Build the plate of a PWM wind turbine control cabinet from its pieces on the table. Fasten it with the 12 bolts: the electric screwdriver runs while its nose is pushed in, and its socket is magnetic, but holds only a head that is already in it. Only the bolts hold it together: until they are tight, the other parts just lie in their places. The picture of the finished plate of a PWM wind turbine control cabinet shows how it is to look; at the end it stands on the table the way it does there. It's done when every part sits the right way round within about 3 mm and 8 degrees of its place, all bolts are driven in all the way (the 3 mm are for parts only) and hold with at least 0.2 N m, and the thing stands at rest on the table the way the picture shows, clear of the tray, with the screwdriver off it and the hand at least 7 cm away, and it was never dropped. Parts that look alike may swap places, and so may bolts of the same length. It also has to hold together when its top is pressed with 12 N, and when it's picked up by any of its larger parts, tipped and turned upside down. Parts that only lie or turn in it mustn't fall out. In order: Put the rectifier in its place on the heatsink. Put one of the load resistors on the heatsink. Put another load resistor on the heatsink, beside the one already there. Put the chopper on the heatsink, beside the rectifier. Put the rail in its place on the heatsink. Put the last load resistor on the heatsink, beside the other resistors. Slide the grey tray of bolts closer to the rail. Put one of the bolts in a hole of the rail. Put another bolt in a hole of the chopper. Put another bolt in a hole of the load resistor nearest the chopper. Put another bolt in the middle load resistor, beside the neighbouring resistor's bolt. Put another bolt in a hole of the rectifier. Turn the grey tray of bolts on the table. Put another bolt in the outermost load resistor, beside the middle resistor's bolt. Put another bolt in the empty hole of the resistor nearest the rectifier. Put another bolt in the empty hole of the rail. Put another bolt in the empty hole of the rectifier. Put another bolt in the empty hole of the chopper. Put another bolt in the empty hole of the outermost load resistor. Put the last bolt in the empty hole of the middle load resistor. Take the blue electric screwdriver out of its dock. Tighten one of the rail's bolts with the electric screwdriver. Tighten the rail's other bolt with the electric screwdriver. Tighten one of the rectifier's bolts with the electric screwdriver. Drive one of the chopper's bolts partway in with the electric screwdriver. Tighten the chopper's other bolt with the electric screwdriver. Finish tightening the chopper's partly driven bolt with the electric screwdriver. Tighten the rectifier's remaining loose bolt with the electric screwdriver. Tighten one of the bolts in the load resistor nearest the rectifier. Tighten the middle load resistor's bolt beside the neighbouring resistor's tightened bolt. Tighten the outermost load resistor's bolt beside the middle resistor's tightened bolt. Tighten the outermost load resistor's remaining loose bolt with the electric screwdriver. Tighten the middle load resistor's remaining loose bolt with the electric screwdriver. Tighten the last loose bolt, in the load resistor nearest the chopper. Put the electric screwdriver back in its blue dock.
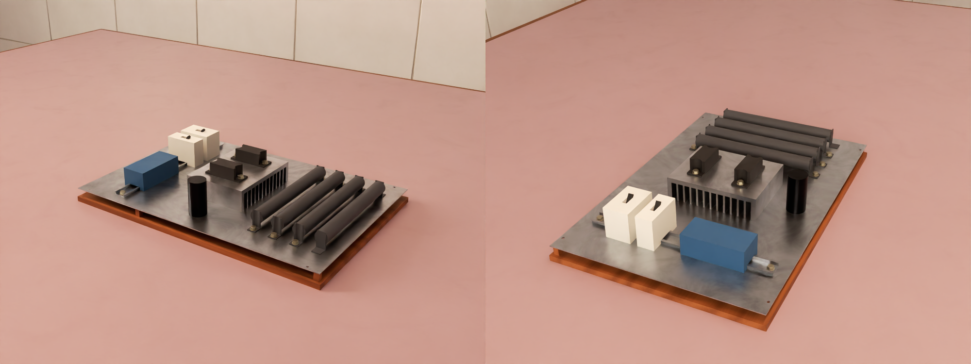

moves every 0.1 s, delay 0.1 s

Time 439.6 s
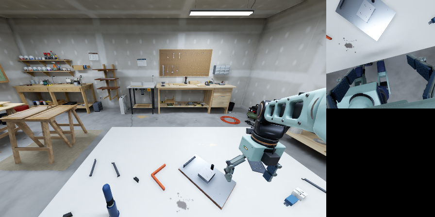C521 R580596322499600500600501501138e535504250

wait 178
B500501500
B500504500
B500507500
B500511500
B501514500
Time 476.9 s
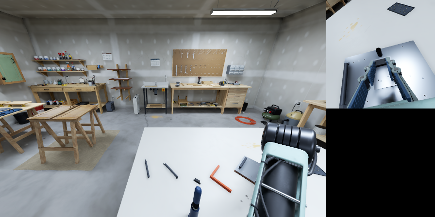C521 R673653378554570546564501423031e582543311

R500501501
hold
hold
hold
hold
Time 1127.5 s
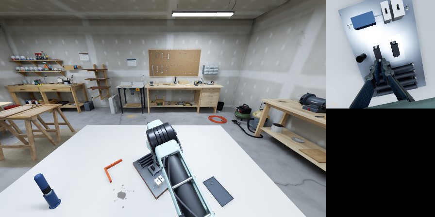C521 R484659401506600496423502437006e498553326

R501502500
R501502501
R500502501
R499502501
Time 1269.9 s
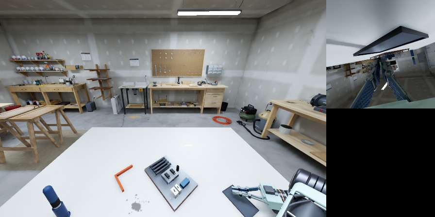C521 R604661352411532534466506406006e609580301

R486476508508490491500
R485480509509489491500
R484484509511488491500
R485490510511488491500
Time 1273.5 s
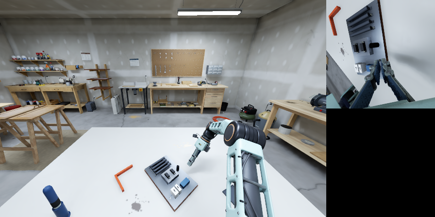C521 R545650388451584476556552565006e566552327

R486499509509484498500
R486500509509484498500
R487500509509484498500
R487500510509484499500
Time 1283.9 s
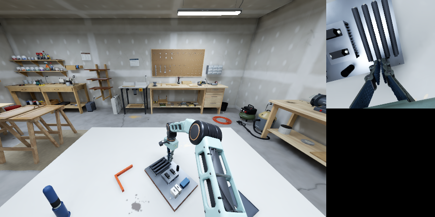C521 R511663409498600495436502577006e537555336

hold
R500501501
R500502501
R500500500
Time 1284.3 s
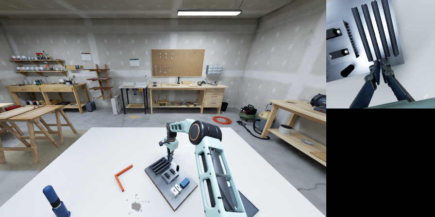C521 R511663409498600495436502577006e537556336

hold
hold
hold
hold
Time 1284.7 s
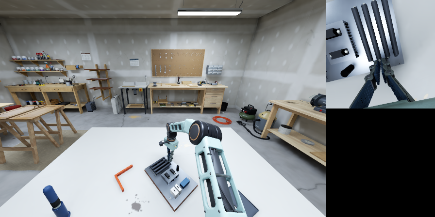C521 R511663409498600496436502577006e537555336

hold
hold
hold
hold
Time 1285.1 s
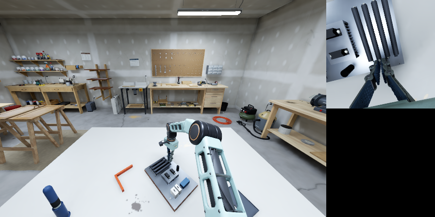C521 R511663409498600495436502577006e537556336

hold
hold
hold
R500499500
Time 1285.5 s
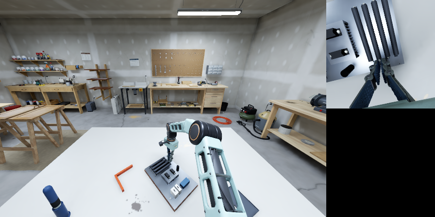C521 R511663409498600495436502577006e537556336

R500499500500500501500
R500499500501500502500
R500500500
hold
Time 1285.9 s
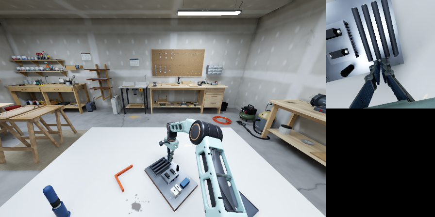C521 R511663409496600496436501577006e538555335

R500501500
R500502500
R500502500
hold
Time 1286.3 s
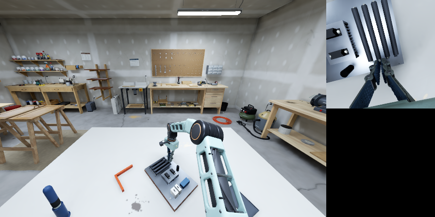C521 R511663409496600496436500577006e539555335

hold
hold
hold
hold
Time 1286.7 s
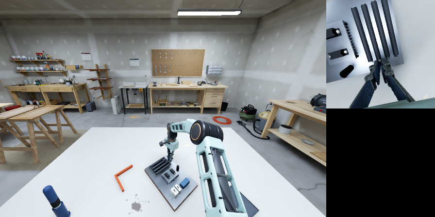C521 R511664409496600496436500577006e538555335

hold
hold
hold
hold
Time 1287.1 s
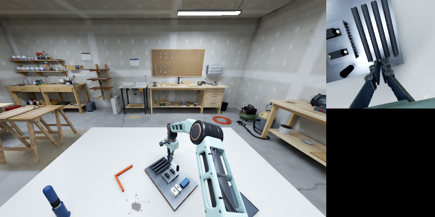C521 R511664409496600496436500577006e538555335

R500501500
hold
R500501500
R500501500
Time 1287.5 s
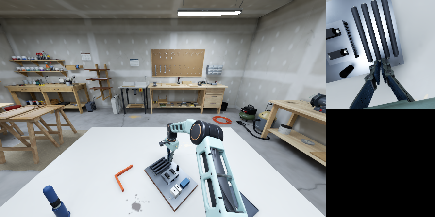C521 R511664409496600496436500577006e538555335

R500502500
hold
R500501500
R500501500
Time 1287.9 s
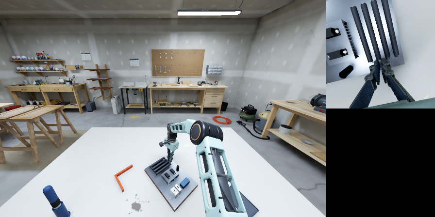C521 R511664409496600496436500577006e538556336

R500502500
hold
R500502500
R500500500
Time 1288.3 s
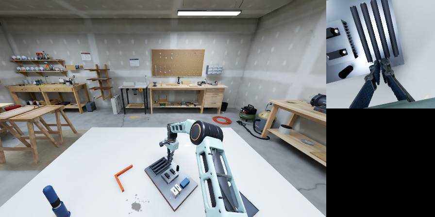C521 R511665409496600497436500577006e539556336

hold
hold
hold
hold
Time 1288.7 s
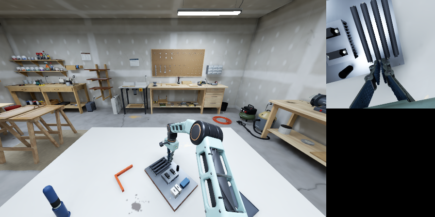C521 R511665409496600496436500577006e538556336

hold
hold
hold
hold
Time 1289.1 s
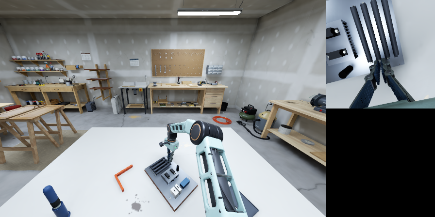C521 R511665409496600496436500577006e538556336

R500501500
R500502500
R500503500500500499500
hold
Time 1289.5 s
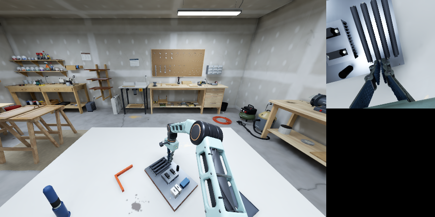C521 R511665409496600496436500577006e538556336

hold
R500502499
hold
R501502499
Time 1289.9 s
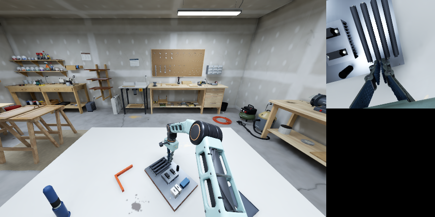C521 R511665409497600497436500577006e538556336

R502502500
R501502501
hold
R500502501
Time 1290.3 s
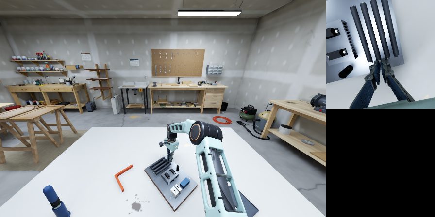C521 R511665409496600496436501577006e538556336

R500502500
hold
hold
hold
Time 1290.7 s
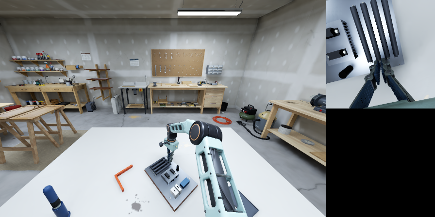C521 R511665409497600496436501577006e538556336

hold
hold
hold
hold
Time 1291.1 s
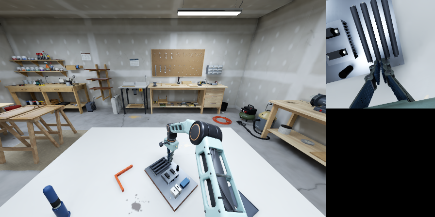C521 R511665409497600496436501577006e538556336

hold
hold
R501502500500500500514
R501502500500500500503
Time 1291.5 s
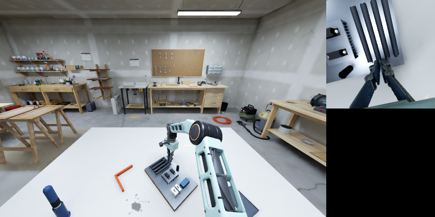C521 R511665409497600496436501577006e538556336

R500502500500500500507
hold
hold
hold
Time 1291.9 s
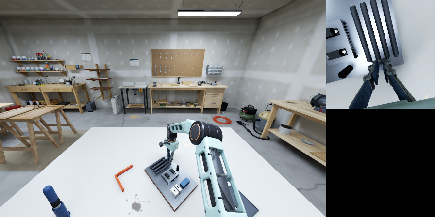C521 R511665409496600497436500577013e538556336

hold
hold
hold
hold
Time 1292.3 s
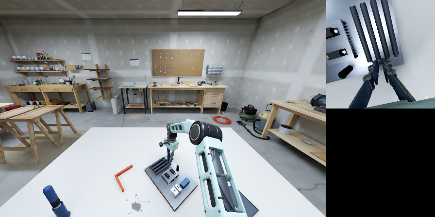C521 R511665409497600497436500577013e538556336

hold
hold
hold
hold
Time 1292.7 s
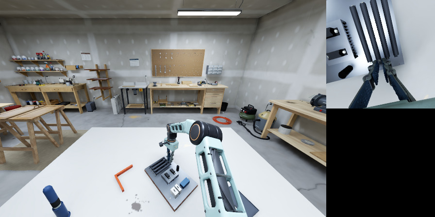C521 R511665409497600497436500577013e538556336

hold
hold
hold
hold
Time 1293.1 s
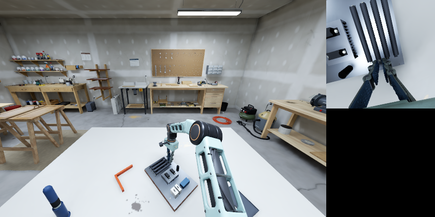C521 R511665409497600497436500577013e538556336

hold
hold
hold
hold
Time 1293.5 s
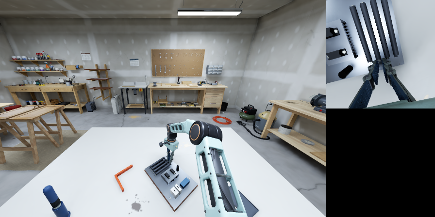C521 R511665409497600497436500577013e538556336

hold
hold
hold
hold
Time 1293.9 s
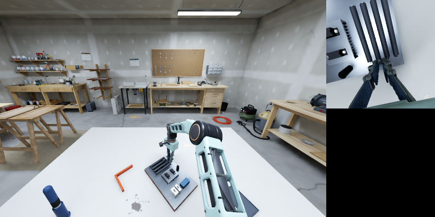C521 R511665409497600497436500577013e538556336

hold
hold
hold
hold
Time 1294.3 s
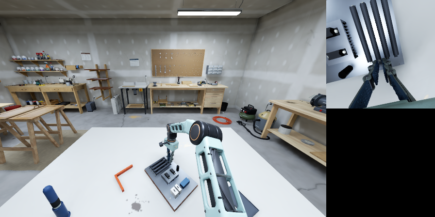C521 R511665409497600497436500577013e538556336

hold
hold
hold
hold
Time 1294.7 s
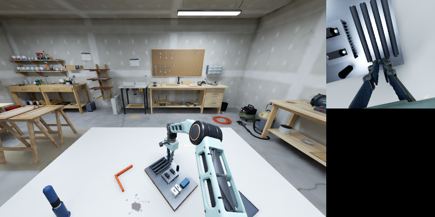C521 R511665409497600497436500577013e538556336

hold
hold
hold
hold
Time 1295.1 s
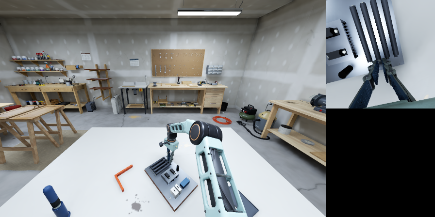C521 R511665409497600497436500577013e538556336

hold
hold
hold
hold
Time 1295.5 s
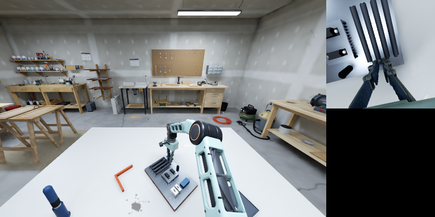C521 R511665409497600497436500577013e538556336

hold
hold
hold
hold
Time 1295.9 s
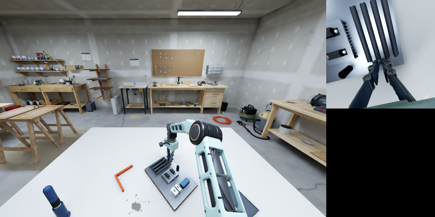C521 R511665409497600497436500577013e538556336

R501501499
R501500499
R501497500
R501494501
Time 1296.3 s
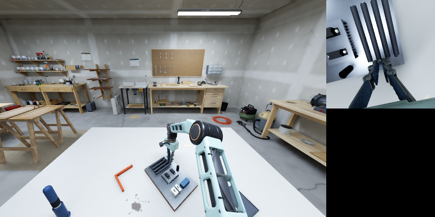C521 R511664409497600496436501577013e538556336

R501490501
R501486499500501500500
R501483496500504500537
R501480492500507499500
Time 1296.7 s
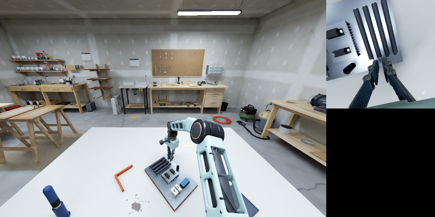C521 R512659409496600496437501578014e539553334

R501480487499511499500
R500481481499514499500
R501486478500516499500
R501492476500517499500
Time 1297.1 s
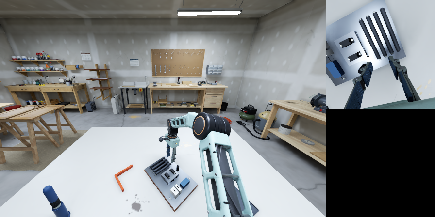C521 R512651402497600497452501588050e538544329

R500496475499518499500
R500499476499518499500
R500499476499518499500
R500498475499519499500
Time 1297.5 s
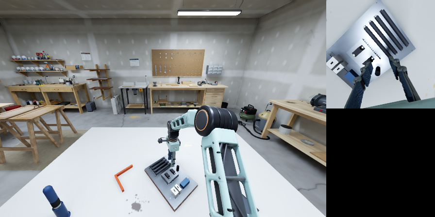C521 R513650391498600498478502598050e537534321

R500496476500518498500
R500495476500518499500
R500494476500518499500
R501492476499518499500
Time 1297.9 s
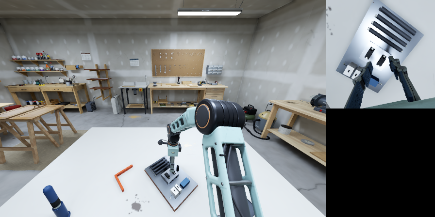C521 R513648380499600499507501600050e534527314

R500492477499516499500
R501494480500514499500
R500495485500511499500
R500497491499507500500
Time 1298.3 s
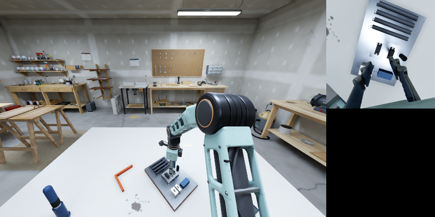C521 R513645371500600500530500595050e532520306

R500499495499504500500
hold
hold
R500500500500500500500
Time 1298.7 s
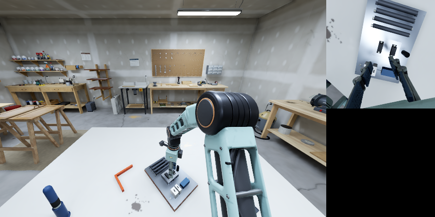C521 R513644369500600499535501594050e531519303

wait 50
B500501500
B500505500
B500512500
B500519500
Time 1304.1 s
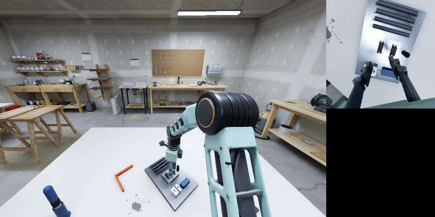C521 R513644369500600499535501594050e531519303

B500524500
B500528500
B500532500
B500533500
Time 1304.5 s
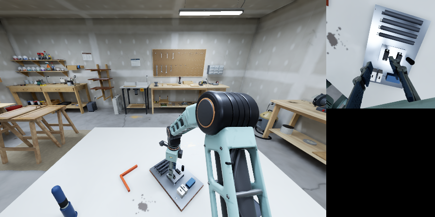C521 R513644369500600499535501594050e531519303

B500533500
B500532500
B500531500
B500528500
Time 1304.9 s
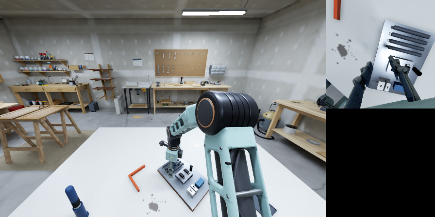C521 R513644369500600499535501594050e531519303

B500523500
B500517500
B500511500
hold
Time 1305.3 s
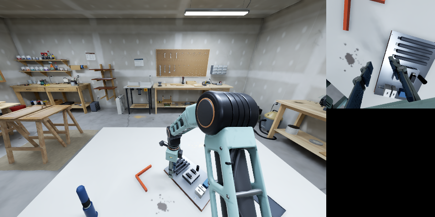C521 R513644369500600499535501594050e532519303

hold
hold
hold
hold
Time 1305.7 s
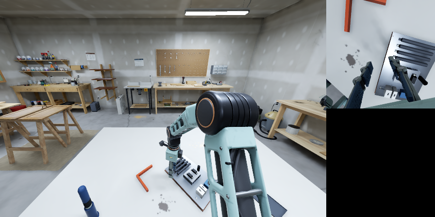C521 R513644369500600499535501594050e531519303

hold
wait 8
R499500500
R496499503501501501500
R490497507502503502500
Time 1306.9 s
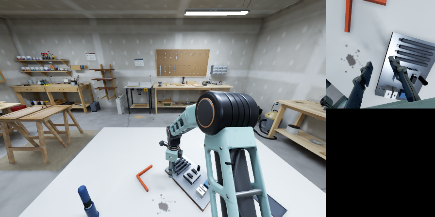C521 R513644369500600499535501594050e531519303

R482494512504505503500
R474491516506506504500
R465488520508508506500
R459487521508510507500
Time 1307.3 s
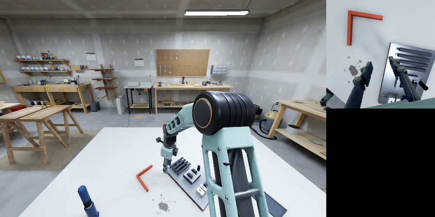C521 R504641374495600506543497590050e530519303

R456486521508510508500
R455486519507510508500
R453486515507510508500
R451487512506510508500
